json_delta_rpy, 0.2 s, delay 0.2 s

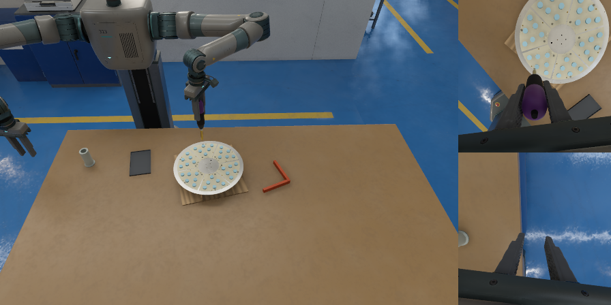R 562 -380 117, 0 0 -100, -16 -99 0, 40. L 478 374 238, 0 -1 -100, 89 -45 1, 35. Base. Camera 1496 467 1109, -67 2 -74, 3 100 0

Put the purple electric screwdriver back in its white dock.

{"left": {"grip": 0.00}}
